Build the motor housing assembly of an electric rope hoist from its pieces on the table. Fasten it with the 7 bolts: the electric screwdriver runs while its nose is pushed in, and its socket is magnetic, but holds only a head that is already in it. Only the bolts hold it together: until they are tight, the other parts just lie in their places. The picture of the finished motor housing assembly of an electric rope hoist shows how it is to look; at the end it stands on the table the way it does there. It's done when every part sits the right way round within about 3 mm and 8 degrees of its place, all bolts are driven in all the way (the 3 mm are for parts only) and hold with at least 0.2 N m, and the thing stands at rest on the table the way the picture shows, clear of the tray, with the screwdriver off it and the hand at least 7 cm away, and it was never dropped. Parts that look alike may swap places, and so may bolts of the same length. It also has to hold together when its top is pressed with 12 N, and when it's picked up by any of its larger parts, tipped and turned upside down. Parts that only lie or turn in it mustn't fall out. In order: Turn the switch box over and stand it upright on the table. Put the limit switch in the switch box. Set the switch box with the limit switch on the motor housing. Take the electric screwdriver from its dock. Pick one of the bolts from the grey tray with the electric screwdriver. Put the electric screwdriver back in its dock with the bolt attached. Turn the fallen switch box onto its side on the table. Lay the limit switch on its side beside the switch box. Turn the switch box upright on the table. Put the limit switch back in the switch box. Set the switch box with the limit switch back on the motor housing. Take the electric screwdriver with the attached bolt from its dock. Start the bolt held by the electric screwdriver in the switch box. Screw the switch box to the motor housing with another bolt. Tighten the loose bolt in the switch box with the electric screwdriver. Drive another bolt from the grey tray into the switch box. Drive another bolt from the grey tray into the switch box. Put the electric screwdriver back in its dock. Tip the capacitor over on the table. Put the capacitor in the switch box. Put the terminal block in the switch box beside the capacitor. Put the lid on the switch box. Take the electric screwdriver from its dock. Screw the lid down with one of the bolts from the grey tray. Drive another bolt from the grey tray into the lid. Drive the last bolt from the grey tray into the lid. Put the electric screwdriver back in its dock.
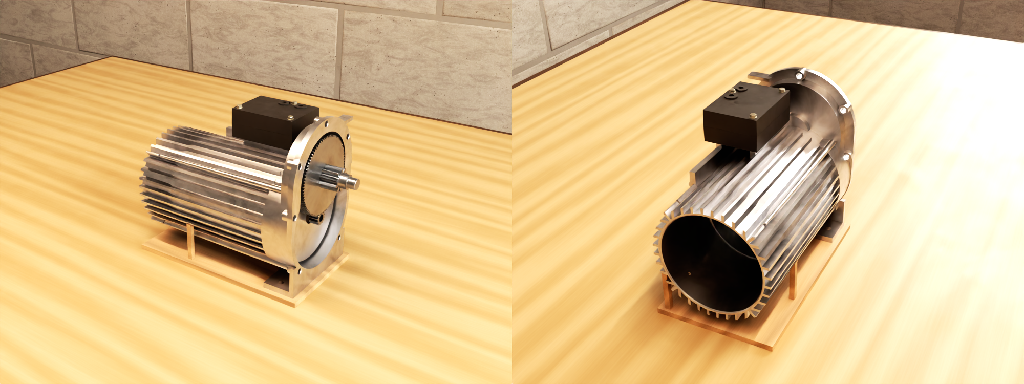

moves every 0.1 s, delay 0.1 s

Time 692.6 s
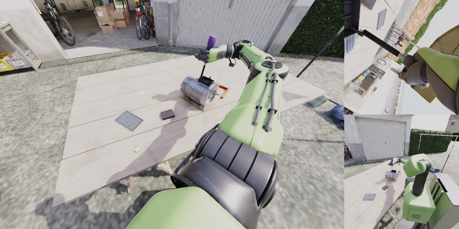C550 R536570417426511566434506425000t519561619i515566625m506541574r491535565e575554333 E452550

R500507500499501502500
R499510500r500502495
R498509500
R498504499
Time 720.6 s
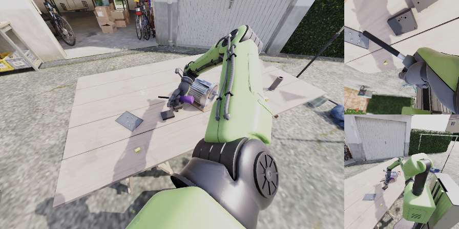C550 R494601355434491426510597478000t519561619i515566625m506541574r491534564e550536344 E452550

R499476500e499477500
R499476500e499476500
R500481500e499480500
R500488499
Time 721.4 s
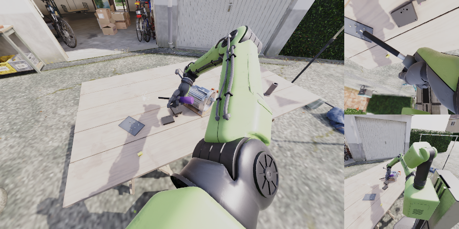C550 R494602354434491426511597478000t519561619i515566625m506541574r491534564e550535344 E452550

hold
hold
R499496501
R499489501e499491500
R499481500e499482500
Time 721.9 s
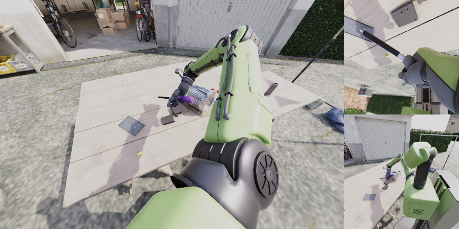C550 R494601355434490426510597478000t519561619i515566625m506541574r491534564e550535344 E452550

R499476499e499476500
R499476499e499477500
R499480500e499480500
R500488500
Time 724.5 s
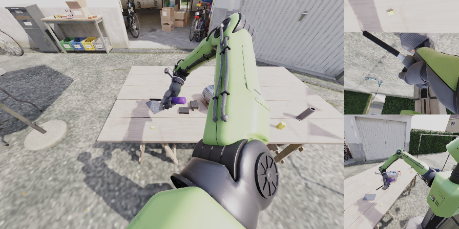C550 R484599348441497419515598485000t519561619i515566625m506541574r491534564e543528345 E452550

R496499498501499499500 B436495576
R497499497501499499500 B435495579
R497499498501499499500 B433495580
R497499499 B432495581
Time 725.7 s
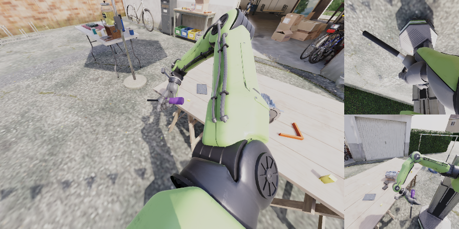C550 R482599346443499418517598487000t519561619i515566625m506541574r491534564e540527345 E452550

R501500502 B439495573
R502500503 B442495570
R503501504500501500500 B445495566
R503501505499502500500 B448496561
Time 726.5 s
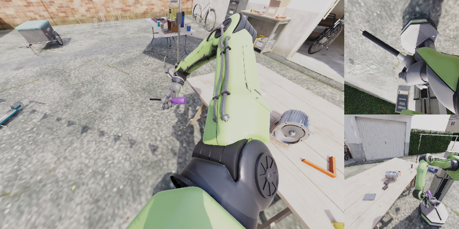C550 R485599349440496420515598484000t519561619i515566625m506541574r491534564e543529345 E452550

R505501506499502500500 B467498536
R506502506499502500500 B471498530
R506502506499502500500 B476499525
R507502506499502500500 B481499518
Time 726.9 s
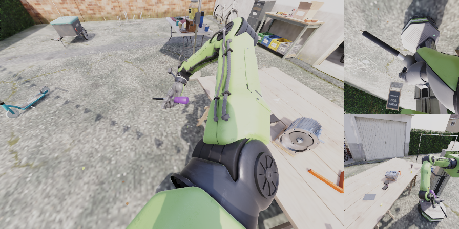C550 R487600351438495422514597482000t519561619i515566625m506541574r491534564e545531345 E452550

R508502506499502500500 B485499514
R507502506499502500500 B490499509
R506502505499502500500 B495499504
R506502505 B499499500
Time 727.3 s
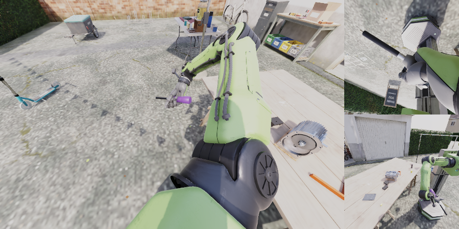C550 R491601353435492424512597480000t519561619i515566625m506541574r491534564e548534345 E452550

R506502505500501500500 B500499495
R506502505500502500500 B500499490
R508501504499502500500 B500499483
R510501504499502501500 B500499475
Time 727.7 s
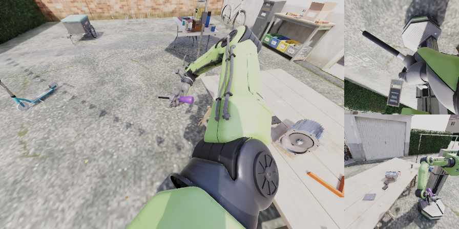C550 R494602355434491426511597479000t519561619i515566625m506541574r491534564e550535344 E452550

R511502505499503501500 B500499468
R512503506499503500500 B500499462
R512503506499502500500 B500499456
R511502504499502500500 B500499450
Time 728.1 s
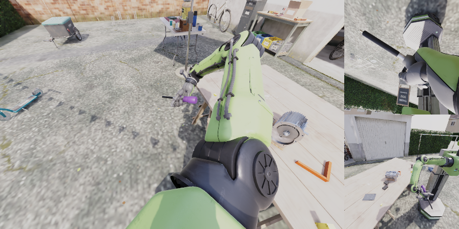C550 R499603357431489429508597476000t519561619i515566625m506541574r491534564e553538344 E452550

R510502504499502500500 B500499445
R510502504500502500500 B499499440
R509502504500502500500 B499499436
R509501503500502500500 B499499431
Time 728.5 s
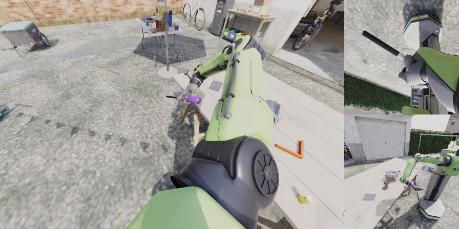C550 R504604359429487431507596474000t519561619i515566625m506542574r491534564e556541343 E452550

R509501503 B499499428
R508501502500501500500 B499499424
R506501502500501500500 B499499422
R505501502500501500500 B499499420
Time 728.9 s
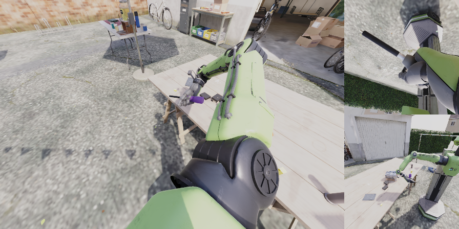C550 R508604361427486433505596474000t519561619i515566625m506542574r491534564e557543342 E452550

R504500501 B499499419
R503500501500501500500 B499499418
R502500501 B498499417
R502500501 B498499417
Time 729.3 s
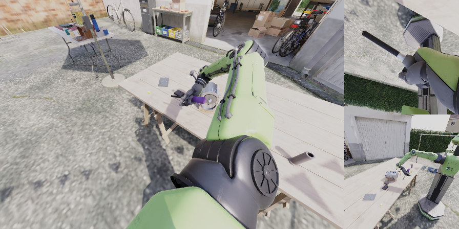C550 R510605361426485434504596473000t519561619i515566625m506542574r491534564e559544342 E452550

R502500500500500499500 B499499416
R500500500 B499498417
R497499500 B499498420
R495498500 B499498423
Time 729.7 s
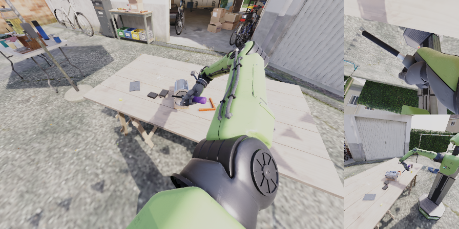C550 R511605362426485435505596473000t519561619i515566625m506542574r491534564e559544342 E452550

R494499499501499499500 B499498425
R494499499 B499498429
R493498499501499499500 B499498432
R492498499501498499500 B499498436
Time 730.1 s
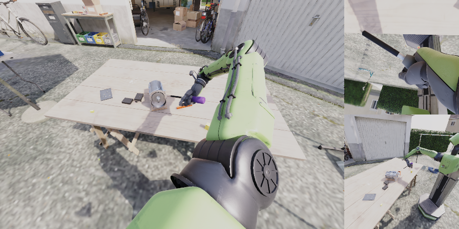C550 R509605361426485434505596473000t519561619i515566625m506542574r491534564e558543342 E452550

R491498498 B499498440
R491498497501499499500 B499498445
R490498497501498499500 B500498451
R489498497501498499500 B500498457
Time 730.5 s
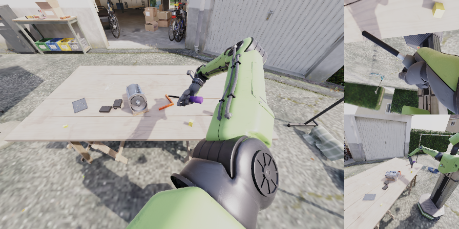C550 R506604360428486432506596474000t519561619i515566625m506542574r491534564e557542343 E452550

R487498497501498499500 B499498464
R487497497502498499500 B499498469
R488497496502498499500 B500498474
R489498496501498498500 B500498481
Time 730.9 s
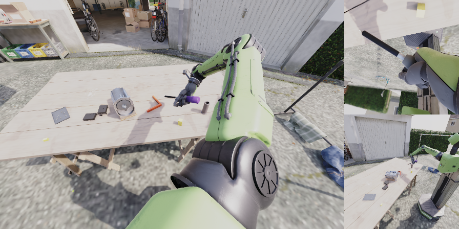C550 R501603358430488430507597476000t519561619i515566625m506542574r491534564e554539343 E452550

R487497497501498498500 B499498489
R486497496502497499500 B499498495
R488497495502497499500
R491498496
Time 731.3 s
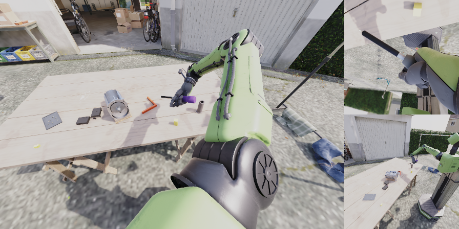C550 R497602356432490427509597478000t519561619i515566625m506542574r491534564e551537344 E452550

R494499498501499499500
hold
R498500500
hold
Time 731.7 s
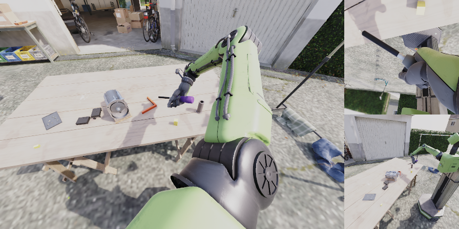C550 R494601355434491425510597479000t519561619i515566625m506542574r491534564e550535344 E452550

hold
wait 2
R500499499 B500500500
hold
hold
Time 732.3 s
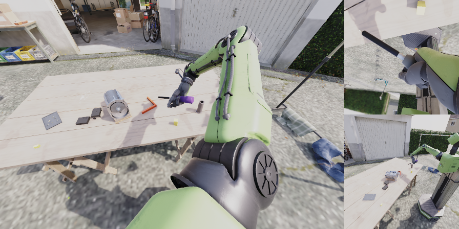C550 R494601355434491425510597479000t519561619i515566625m506542574r491534564e550535344 E452550

hold
hold
R500500502501501498500
R501501508501504496500
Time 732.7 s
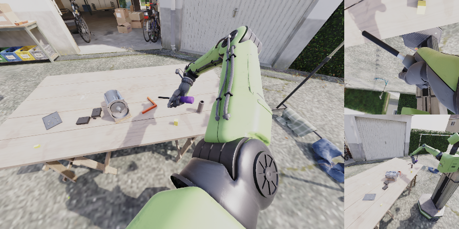C550 R494601355434490425510597478000t519561619i515566625m506542574r491534564e550535344 E452550

R502502514501508494500
R504503520500511492500
R505502525500514491500
R506502527500515491500
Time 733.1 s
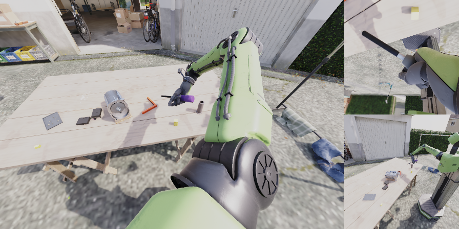C550 R495604361426496433515596477000t519561619i515566625m506542574r491534564e551536344 E452550

R508501527499516491500
R509500526498516491500
R510499526498516492500
R510499526498516492500
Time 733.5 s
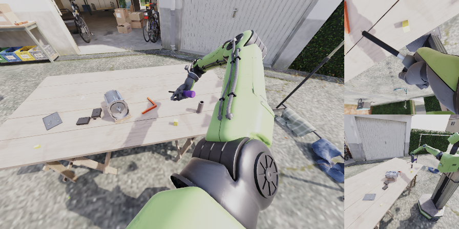C550 R499605373412506452522593471000t519561619i515566625m506542574r491534564e554538343 E452550

R511499526498516493500
R513498526498516493500
R514497525497516493500
R516497524497516494500
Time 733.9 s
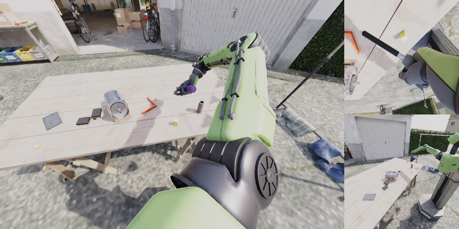C550 R504605386404514475523590462000t519561619i515566625m506542574r491534564e557539342 E452550

R517498523497516495500
R517498522497517495500
R516498522496517495500
R517498520496517495500
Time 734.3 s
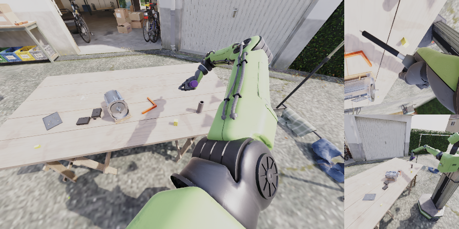C550 R512604397402521498519586452000t519561619i515566625m506542574r491534564e560541341 E452550

R517498519495516496500
R517500516494516496500
R515502513493516496500
R512505509492515496500
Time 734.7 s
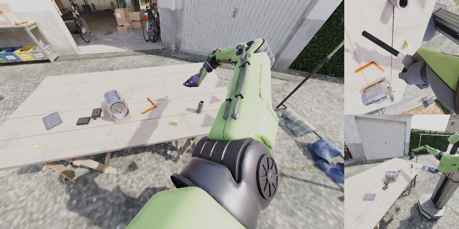C550 R520604406406527521511581442000t519561619i515566625m506542574r491534564e562542340 E452550

R509506507491514495500
R508508505489514495500
R507508503489514496500
R507509502489513496500
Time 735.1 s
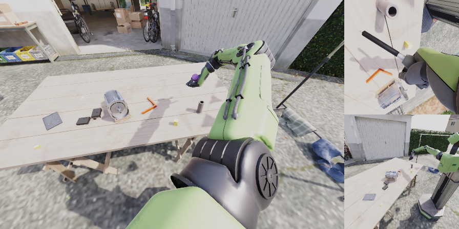C550 R525608410415537537501571430000t519561619i515566625m506542574r491534564e562543340 E452550

R507509501489513496500
R507509501489513496500
R507510501489514496500
R507510500489514496500
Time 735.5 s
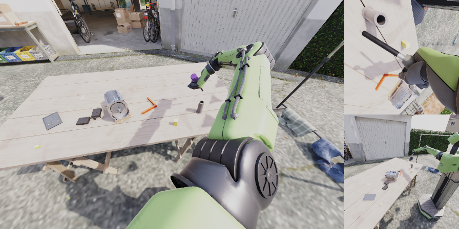C550 R529613411425548546489559420000t519561619i515566625m506542574r491534564e563544340 E452550

R508510499489513496500
R508509499489513496500
R508508500489514497500
R508508500490514497500
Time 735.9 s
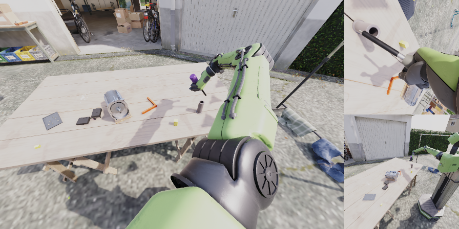C550 R533618411439560552474547416000t519561619i515566625m506542574r491534564e562545340 E452550

R507508499491514497500
R506506498492511497500
R504504498494508498500
R502502499497504499500
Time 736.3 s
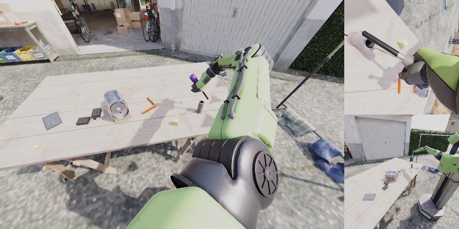C550 R537622410452569554459537417000t519561619i515566625m506542574r491534564e563546340 E452550

hold
R500499500499500500500
hold
hold
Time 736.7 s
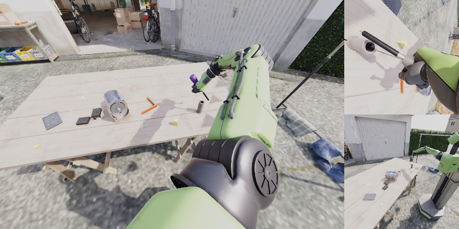C550 R538622410455571554456535417000t519561619i515566625m506542574r491534564e563546340 E452550

hold
hold
hold
hold
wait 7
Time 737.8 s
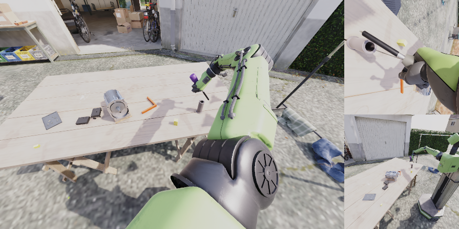C550 R538622410455571554456535417000t519561619i515566625m506542574r491534564e562545340 E452550

hold
hold
hold
hold
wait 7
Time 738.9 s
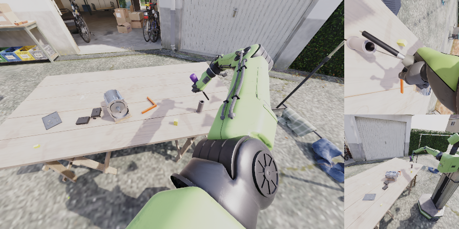C550 R538622410455571554456535417000t519561619i515566625m506542574r491534564e562545340 E452550

hold
hold
hold
hold
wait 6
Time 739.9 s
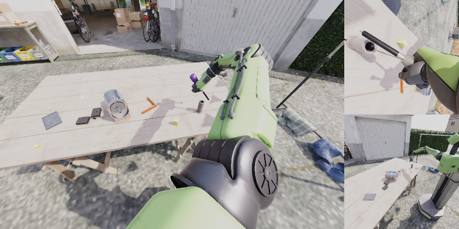C550 R538622410455571554456535417000t519561619i515566625m506542574r491534564e562545340 E452550

hold
hold
hold
hold
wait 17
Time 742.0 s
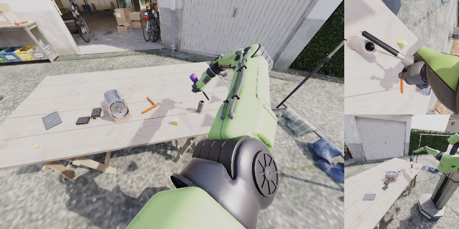C550 R538622410455571554456535417000t519561619i515566625m506542574r491534564e562545340 E452550

hold
hold
hold
hold
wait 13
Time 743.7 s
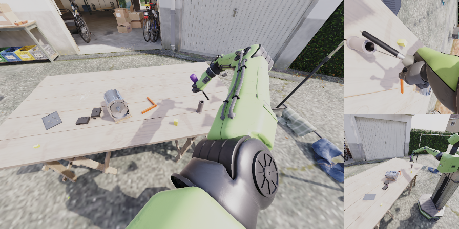C550 R538622410455571554456535417000t519561619i515566625m506542574r491534564e562545340 E452550

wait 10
R500497499
R500490499e501491500
R500482499e501483500
R499479498e501479500
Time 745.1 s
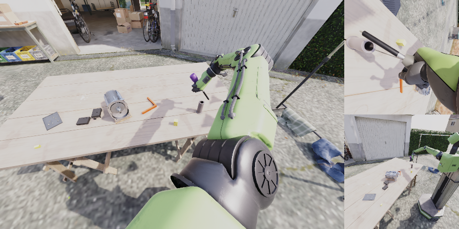C550 R538622410455571554456535417000t519561619i515566625m506542574r491534564e562547340 E452550

R499481498e501481500
R500487499
hold
R500498500
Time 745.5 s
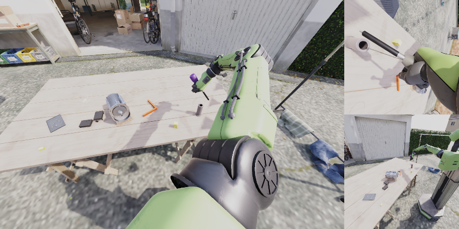C550 R538622410455571554456535417000t519561619i515566625m506542574r491534564e563545341 E452550

hold
hold
hold
hold
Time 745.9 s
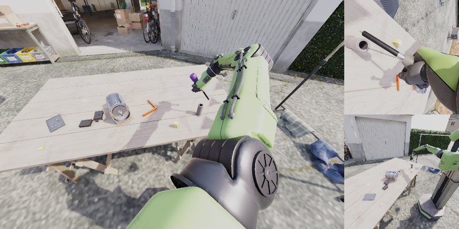C550 R538621410455571554456535417000t519561619i515566625m506542574r491534564e562545341 E452550

hold
R503496500501501502500
R506493500502502505500
R510491501503504509500
R512489502505505512500
